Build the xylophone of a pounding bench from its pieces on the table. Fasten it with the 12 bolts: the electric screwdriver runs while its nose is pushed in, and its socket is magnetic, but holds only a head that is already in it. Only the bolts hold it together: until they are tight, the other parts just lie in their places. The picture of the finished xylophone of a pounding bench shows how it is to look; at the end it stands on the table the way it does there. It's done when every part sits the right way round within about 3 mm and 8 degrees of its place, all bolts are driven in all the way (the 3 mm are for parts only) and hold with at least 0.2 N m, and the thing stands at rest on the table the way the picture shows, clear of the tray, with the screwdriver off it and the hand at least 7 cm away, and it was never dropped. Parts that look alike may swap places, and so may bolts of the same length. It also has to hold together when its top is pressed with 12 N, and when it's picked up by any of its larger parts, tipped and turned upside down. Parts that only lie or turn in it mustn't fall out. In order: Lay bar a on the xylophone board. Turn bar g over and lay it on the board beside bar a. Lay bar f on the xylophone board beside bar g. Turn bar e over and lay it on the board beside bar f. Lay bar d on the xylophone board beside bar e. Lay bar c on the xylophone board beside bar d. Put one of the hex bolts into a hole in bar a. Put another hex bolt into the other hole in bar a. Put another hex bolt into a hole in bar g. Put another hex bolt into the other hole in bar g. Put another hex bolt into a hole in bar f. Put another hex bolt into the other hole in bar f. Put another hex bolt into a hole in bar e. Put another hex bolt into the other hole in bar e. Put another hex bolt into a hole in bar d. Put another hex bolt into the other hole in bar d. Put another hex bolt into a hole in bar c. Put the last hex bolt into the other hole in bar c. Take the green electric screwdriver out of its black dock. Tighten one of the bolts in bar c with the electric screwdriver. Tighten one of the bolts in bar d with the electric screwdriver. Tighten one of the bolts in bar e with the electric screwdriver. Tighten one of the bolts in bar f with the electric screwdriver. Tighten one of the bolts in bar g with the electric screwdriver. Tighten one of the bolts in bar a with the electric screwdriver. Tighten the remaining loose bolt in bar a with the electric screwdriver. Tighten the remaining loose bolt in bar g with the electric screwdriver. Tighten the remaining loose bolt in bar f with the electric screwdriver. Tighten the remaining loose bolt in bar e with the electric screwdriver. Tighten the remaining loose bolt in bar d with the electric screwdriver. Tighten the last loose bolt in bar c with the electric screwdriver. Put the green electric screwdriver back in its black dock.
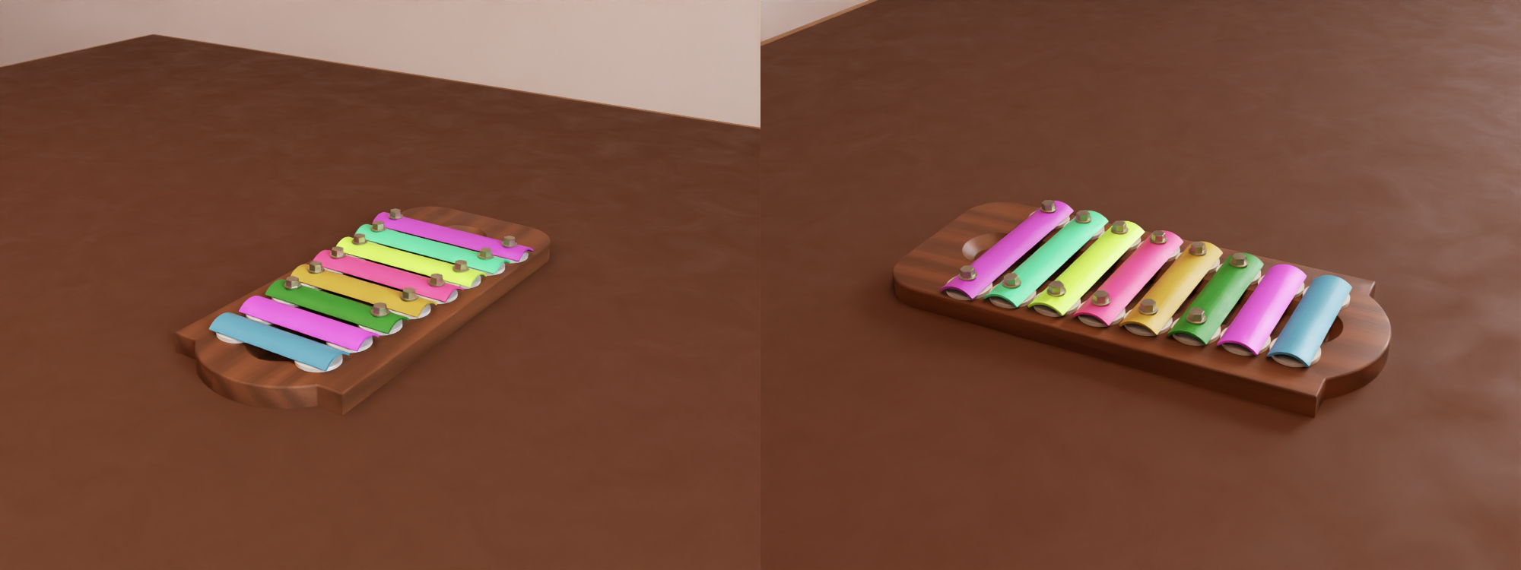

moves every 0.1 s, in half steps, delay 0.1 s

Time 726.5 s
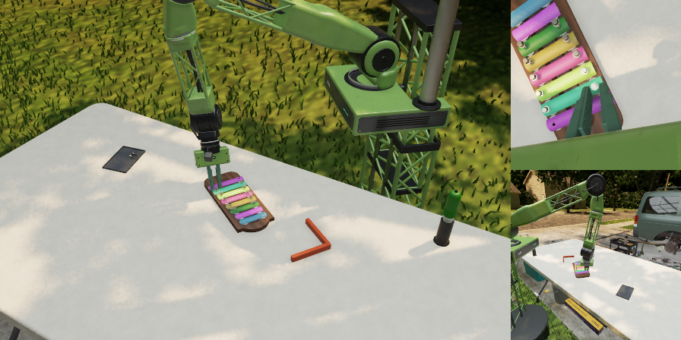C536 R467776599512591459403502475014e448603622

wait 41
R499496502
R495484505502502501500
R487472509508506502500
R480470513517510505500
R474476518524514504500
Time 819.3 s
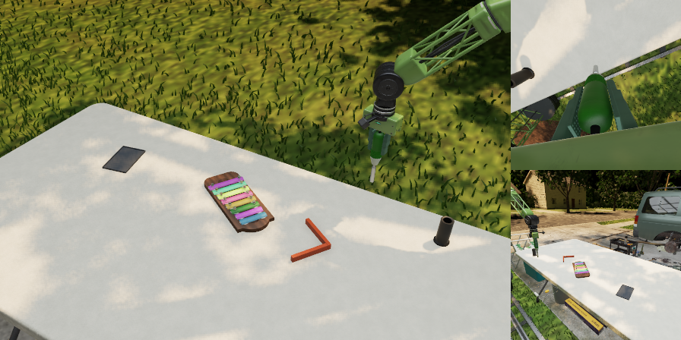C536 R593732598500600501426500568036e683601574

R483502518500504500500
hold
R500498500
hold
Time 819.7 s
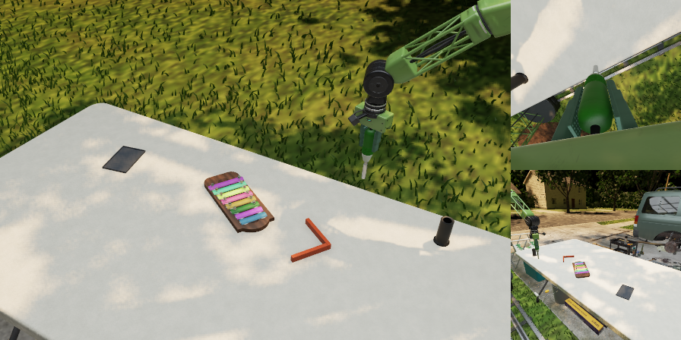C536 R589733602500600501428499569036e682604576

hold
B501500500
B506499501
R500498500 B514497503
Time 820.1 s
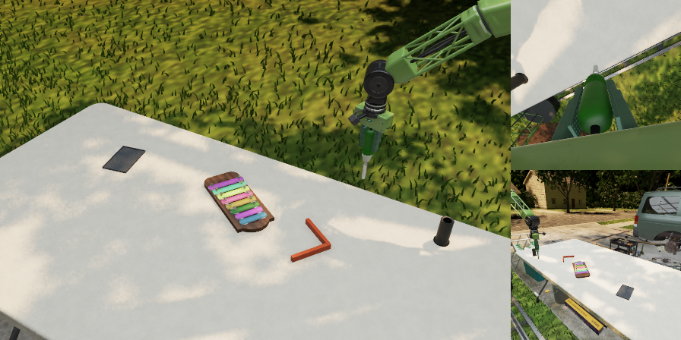C536 R589733602500600501428499569036e681604576

B523495505
B531493507
B538491508
B545489510
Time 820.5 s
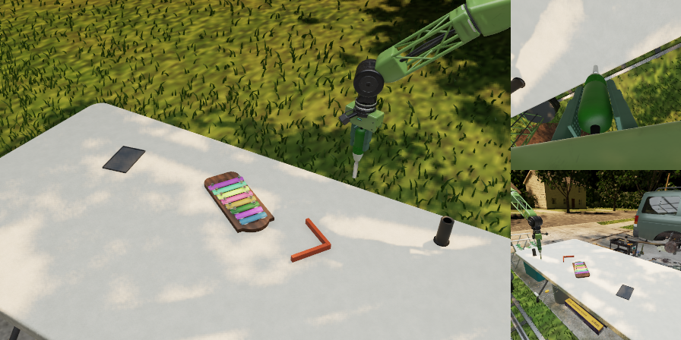C536 R580733603500600501427499568036e673604578

B551487511
B555486512
B559485513
B562483514
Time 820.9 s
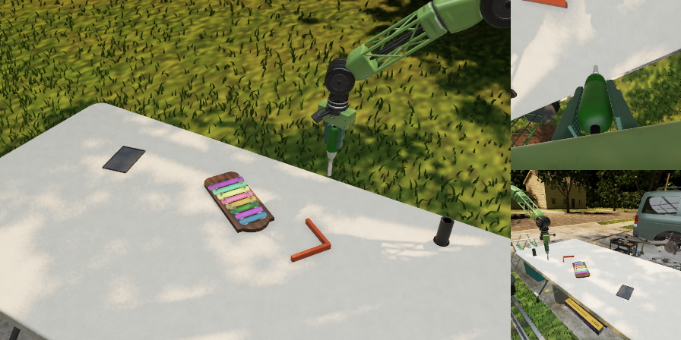C536 R555733606500600501424499565036e646604586

B564481514
B565481514
B564481514
B562480514
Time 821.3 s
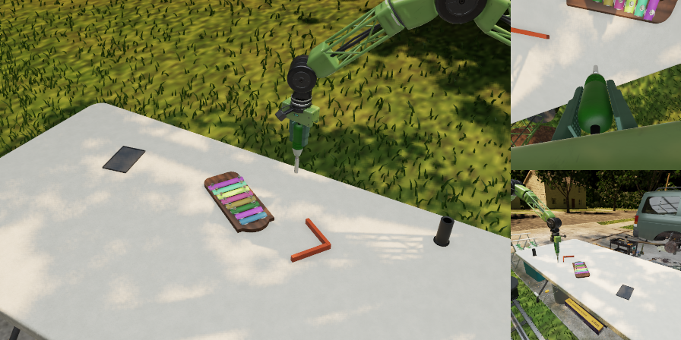C536 R527733609500600501422499562036e619604594

B559480513
B555481512
B551482512
B545483511
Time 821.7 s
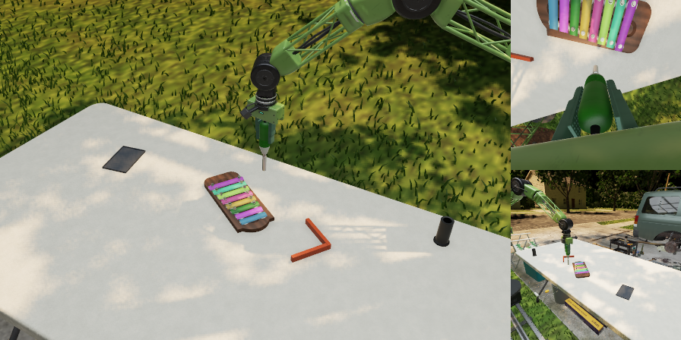C536 R502733613500600501419500559036e595604600

B538485509
B531488507
B524491505
B516494503
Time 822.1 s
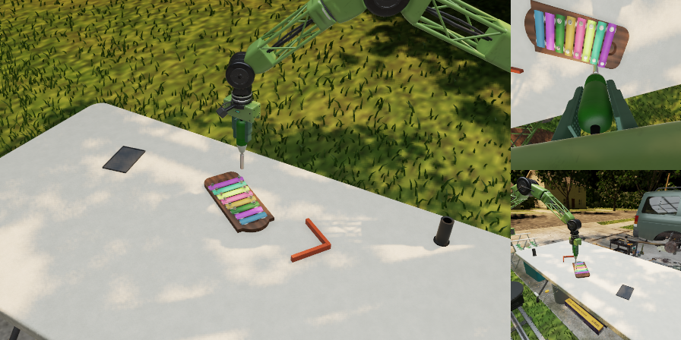C536 R486733614500600501418500557036e581604604

B508497502
hold
hold
hold
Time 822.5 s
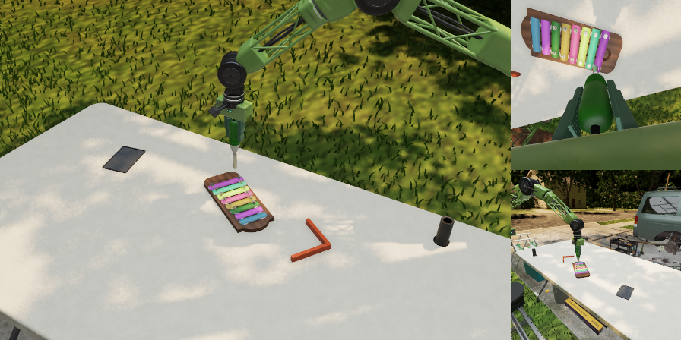C536 R483733615500600501417500556036e579604605

hold
hold
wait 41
R502500501
R504512507
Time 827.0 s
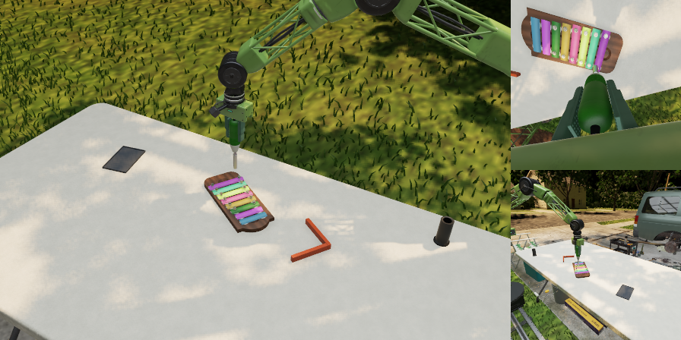C536 R483733615500600501417499556036e579604605

R508524515
R508528515501502498500
R508524508
R503516503
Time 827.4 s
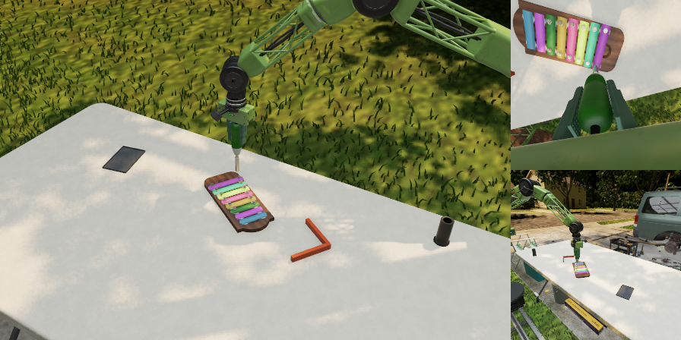C536 R485739617501600501418500557036e578607606

R499508502
R499502502
hold
hold
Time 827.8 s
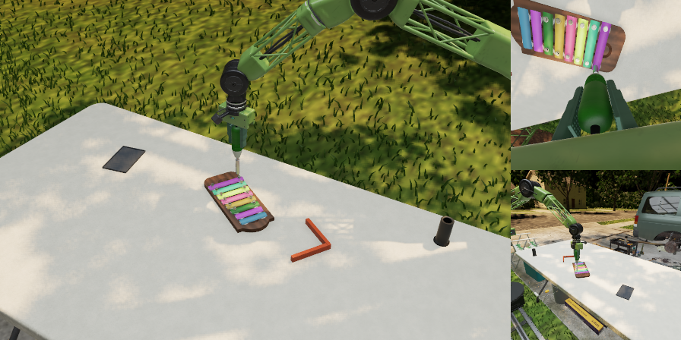C536 R485741618501600501418500557036e578608607

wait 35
R501500502
R503504503
R505506505
R503506505
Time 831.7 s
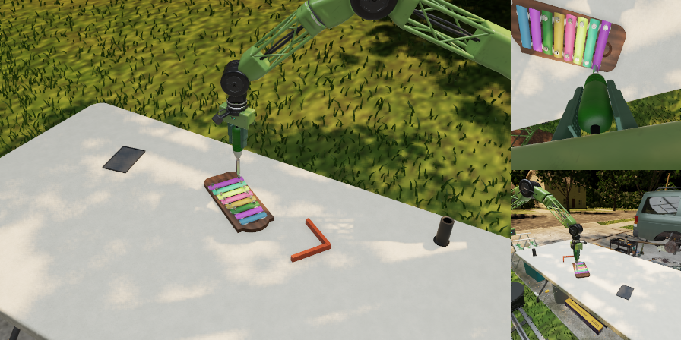C536 R486742618501600501418500557036e578608607

R501506502
R502508501
R500506500
R500504500
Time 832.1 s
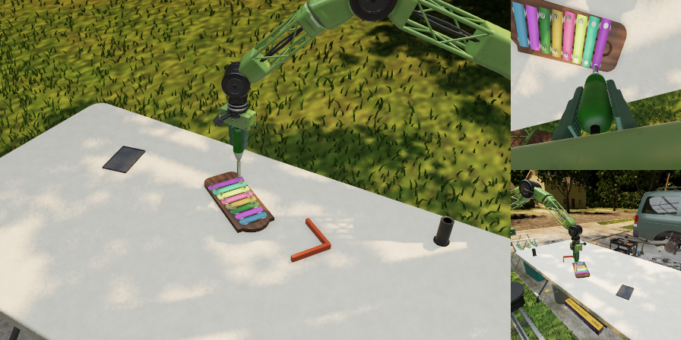C536 R486744619501600501418500557036e577609607

R500502500
R500502500
R500502500
R501502498
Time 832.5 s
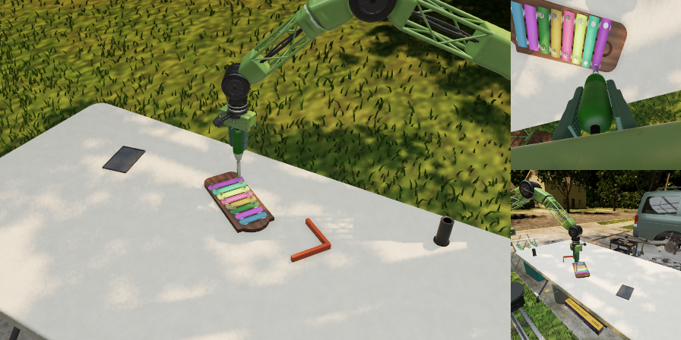C536 R486745619501600501418500557036e577610608

R500498500
hold
hold
hold
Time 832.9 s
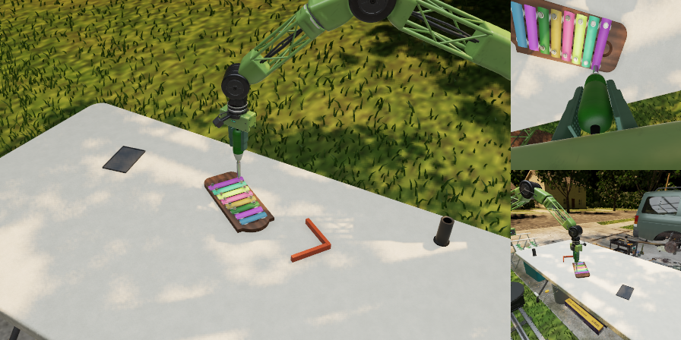C536 R486745619501600501418500557036e577610607

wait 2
R500498500500502500500
R501498498500516500500
R501500498500530500500
R500500500500534500500
R500500500500534500500
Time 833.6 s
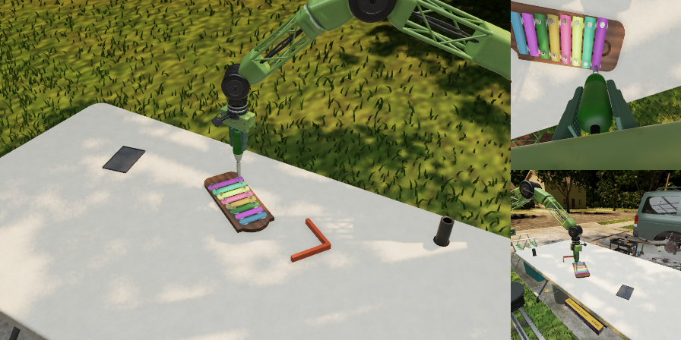C536 R486745619501600501427500569036e577610607

R502498499500536500500
R503498497500536500500
R502498501500536500500
R501500502500536500500
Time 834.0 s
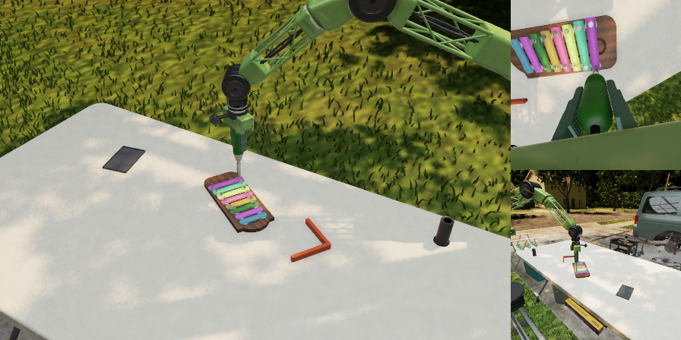C536 R486745618501600501446500584036e577610607

R501500504500536500500
R499498504500536500500
R498498499500534500500
R499498498500534500500
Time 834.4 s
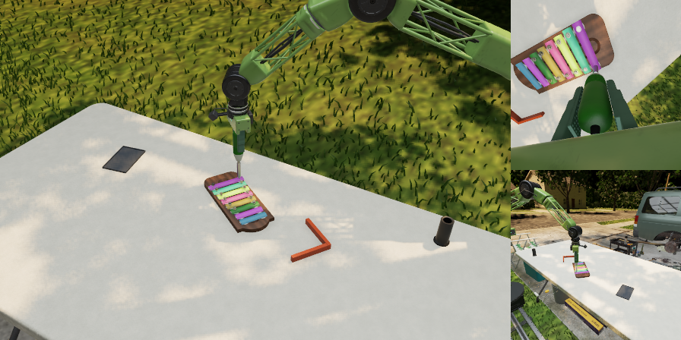C536 R487745619502600500475500597036e577610608

R499498498500536500500
R501498498500534500500
R501498498500520500500
R501498498
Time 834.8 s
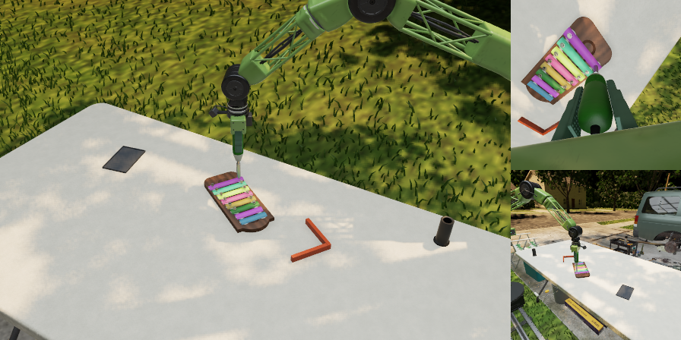C536 R487746619502600500500500600036e577610608

R500500500
R500502500
hold
hold
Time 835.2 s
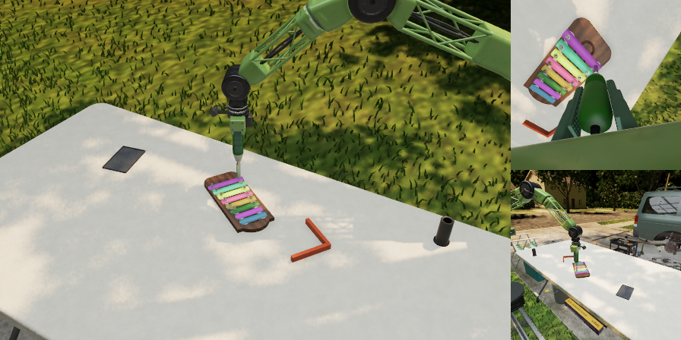C536 R487746619502600500501500600036e577610608

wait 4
R501500498
R502502499
R502504499
R502506499
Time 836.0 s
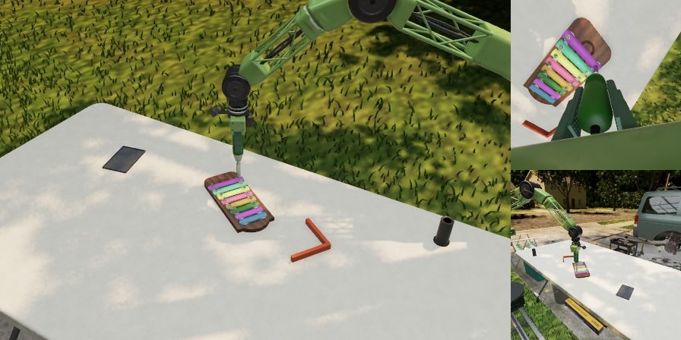C536 R487746619501600501501499600036e577610607

R501508496
R501508498
R502508499
R502510501
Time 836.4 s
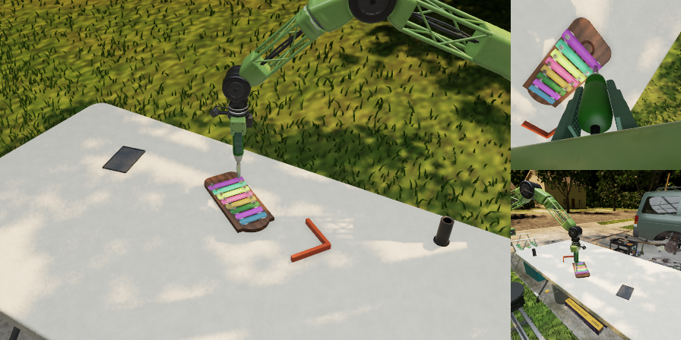C536 R487746618501600501501499600036e577610607

R500510500
hold
R500508500
hold
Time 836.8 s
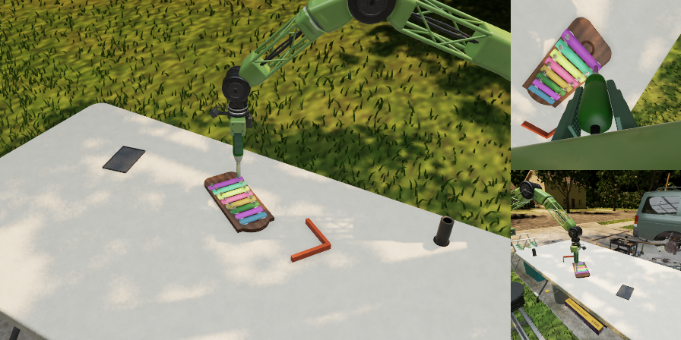C536 R487747619502600501501499600036e576611607

R500508500
hold
hold
hold
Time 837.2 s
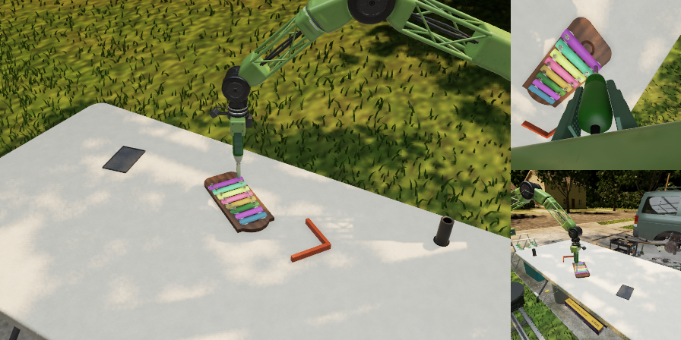C536 R487747619502600500501500600036e576611608

hold
hold
hold
R500502500
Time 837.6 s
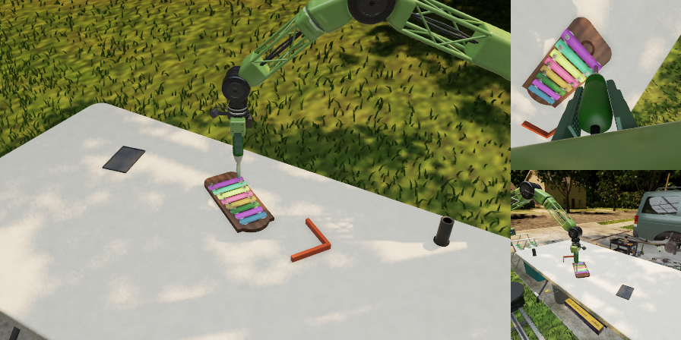C536 R487747619502600500501500600036e576611608

R502500501
R501500502
hold
R498502499
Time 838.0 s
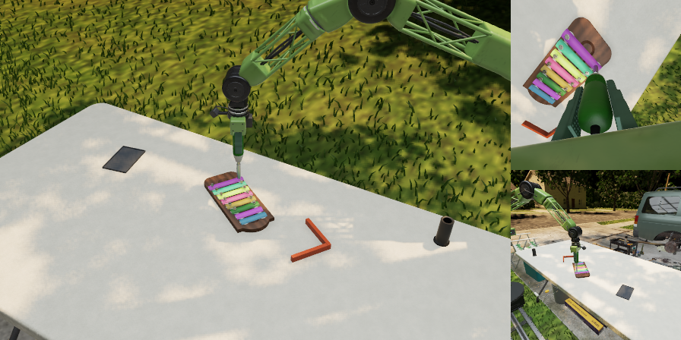C536 R487746619501600500501500600036e577610608

hold
R499504498
R501504498
R502502499
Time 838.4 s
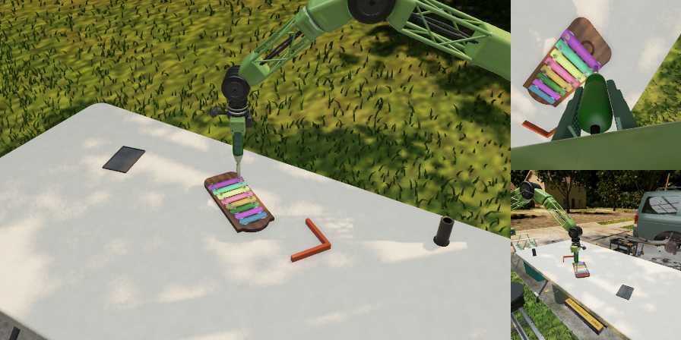C536 R487747619502600500501500600036e576611608

R502502499
R502502501
R501502502
hold
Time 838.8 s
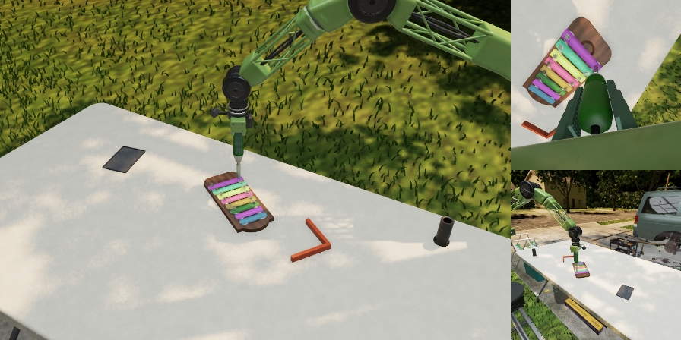C536 R487746619501600500501500600036e577610608

R499504502
hold
R500506500
R501506498
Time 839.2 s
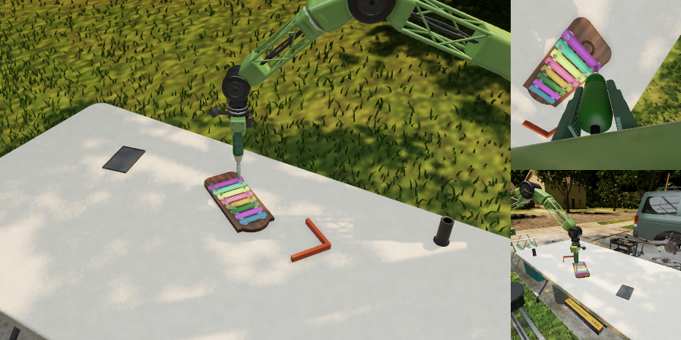C536 R487747619502600500501500600036e577611608

R500508500
hold
hold
hold
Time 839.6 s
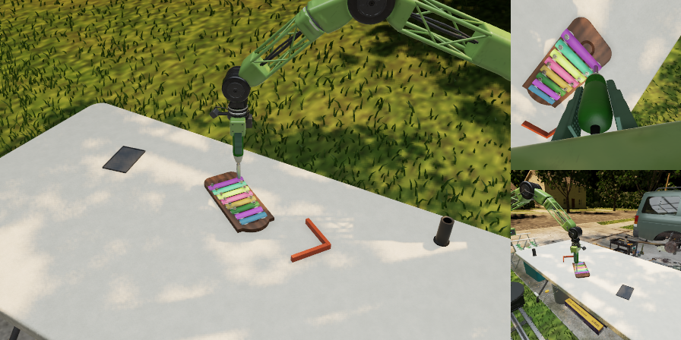C536 R487747619502600500501500600036e576611608

hold
hold
hold
hold
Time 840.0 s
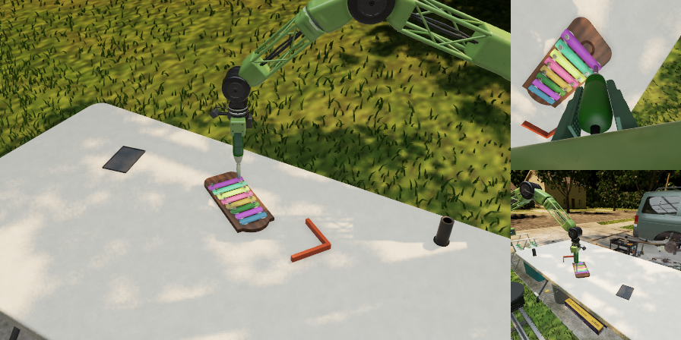C536 R487747619501600500501500600036e576611608

hold
hold
hold
hold
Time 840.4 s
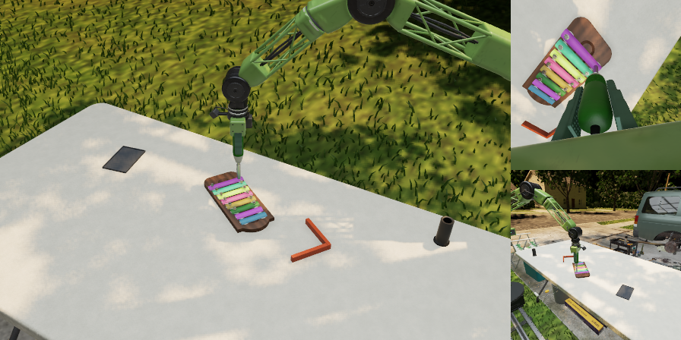C536 R487747619502600500501500600036e576611608

R502506501
hold
R500506500
hold
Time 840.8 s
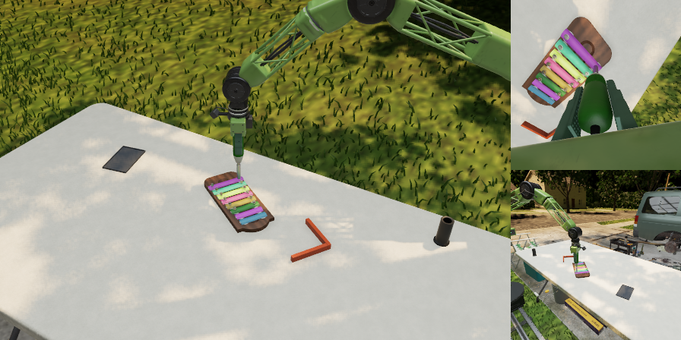C536 R487747619501600500500500600036e576611608

R500508500
hold
R501508498
hold
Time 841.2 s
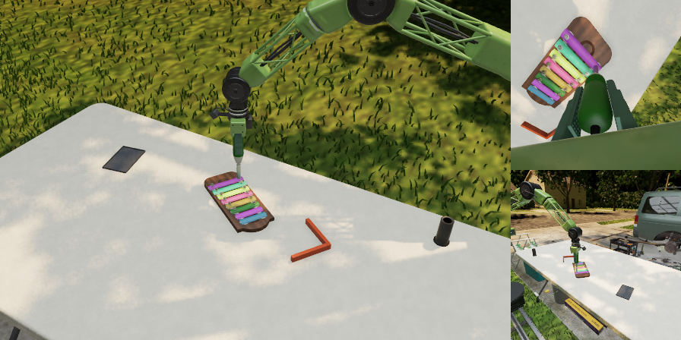C536 R487748619501600500501500600036e576611608

R500506500500500500500
hold
hold
R498508499
